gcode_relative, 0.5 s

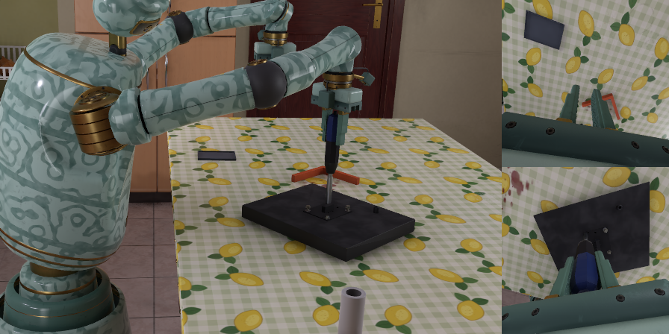R 635 -55 199, 0 0 -100, 57 -82 0, 31. L 570 380 232, 0 0 -100, 100 4 0, 20. Base. Camera 211 -1537 617, 15 94 -31, 99 -14 4

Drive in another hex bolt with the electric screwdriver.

T1 G91 G1 X0.0 Y0.0 Z-1.1 A0.0 B0.0 C0.0 S21.3
